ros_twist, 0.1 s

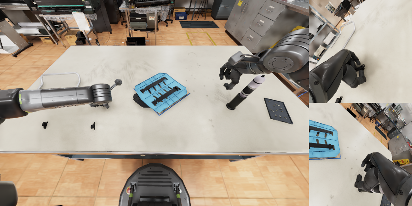R 500 -299 932, 0 0 -100, 100 -1 0, 16, tips 17 25 106, 17 69 108, 7 44 74, -10 40 66, -21 39 59. L 494 300 762, 4 6 -100, -54 -84 -7, 9, tips 18 -30 106, 18 -64 108, 6 -43 74, -10 -40 66, -21 -39 59. Base. Camera 156 1 1252, 59 1 -81, 1 -100 0

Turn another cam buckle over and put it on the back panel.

right_twist: {linear: {x: 0.000, y: 0.000, z: 0.000}, angular: {x: 0.00, y: 0.00, z: 0.00}}
right_gripper: {position: 0.016}
right_thumb: {thumb_x: 0.000, thumb_y: 0.000, thumb_z: 0.000}
right_index: {index_x: 0.000, index_y: 0.000, index_z: 0.000}
right_middle: {middle_x: 0.000, middle_y: 0.000, middle_z: 0.000}
right_ring: {ring_x: 0.000, ring_y: 0.000, ring_z: 0.000}
right_little: {little_x: 0.000, little_y: 0.000, little_z: 0.000}
left_twist: {linear: {x: 0.000, y: 0.000, z: 0.000}, angular: {x: 0.00, y: 0.00, z: 0.00}}
left_gripper: {position: 0.002}
left_thumb: {thumb_x: 0.000, thumb_y: -0.010, thumb_z: 0.000}
left_index: {index_x: 0.000, index_y: 0.010, index_z: 0.000}
left_middle: {middle_x: 0.000, middle_y: 0.000, middle_z: 0.000}
left_ring: {ring_x: 0.000, ring_y: 0.000, ring_z: 0.000}
left_little: {little_x: 0.000, little_y: 0.000, little_z: 0.000}
cmd_vel: {linear: {x: 0.000, y: 0.000}, angular: {z: 0.00}}
